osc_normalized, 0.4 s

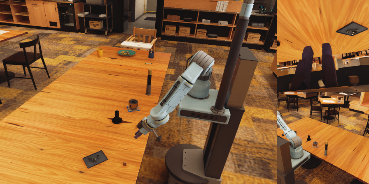R 389 498 115, 57 4 -82, -7 100 0, 16. Base. Camera 223 1342 881, 17 -85 -49, -97 -22 4

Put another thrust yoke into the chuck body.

[0.000, 0.000, 0.000, 0.000, 0.000, 0.000, 0.56, -0.001, 0.584, 0.000]
